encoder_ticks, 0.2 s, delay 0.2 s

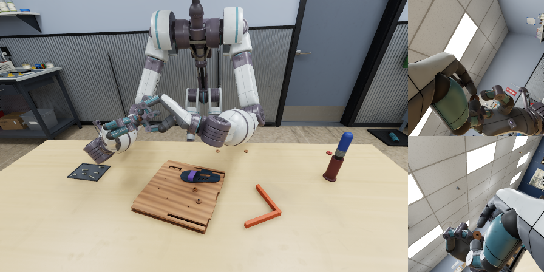R joints 46 18 -8 83 142 -64 -15, 722 -126 300, -33 88 33, 87 14 47, 16, tips 24 32 133, 26 84 135, 9 54 92. L joints 57 12 -27 87 126 -60 -106, 722 -133 300, 27 -94 -22, 41 32 -86, 4, tips 24 -41 133, 27 -75 135, 9 -55 81. Torso joints 466. Base. Camera 1233 127 550, -85 -9 -52, -8 100 -3
2569,2253,1962,2989,3661,1319,1878,16,24,32,133,26,84,135,9,54,92,2699,2186,1744,3043,3485,1370,844,4,24,-41,133,27,-75,135,9,-55,81,466,0,0,2048

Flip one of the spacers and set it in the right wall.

2569,2253,1962,2988,3661,1319,1878,15,24,33,133,26,83,135,9,54,92,2699,2186,1744,3043,3485,1370,844,1,25,-44,132,27,-73,134,9,-55,81,466,0,0,2048
